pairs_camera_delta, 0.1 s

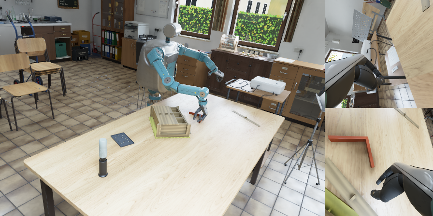R 256 86 1808, -59 77 23, 78 48 40, 11, tips 15 29 124, 15 66 125, 6 44 74. L 553 -264 2356, 5 60 80, -99 -10 13, 0, tips 15 -43 123, 17 -50 124, 7 -45 63. Base. Camera 841, 10 -91 -40

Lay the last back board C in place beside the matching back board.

R: position x=-1 y=-1 z=+1 rotation rx=+0.1 ry=+0.0 rz=+0.2 grip=+1 thumb thumb_x=+0 thumb_y=+0 thumb_z=+0 index index_x=+0 index_y=+0 index_z=+0 middle middle_x=+0 middle_y=+0 middle_z=+0 | L: position x=+0 y=+0 z=+0 grip=+1 thumb thumb_x=+1 thumb_y=-5 thumb_z=-2 index index_x=+1 index_y=+6 index_z=-3 middle middle_x=+0 middle_y=+0 middle_z=+0 | base forward=+0 left=+0 turn_left=+0.0
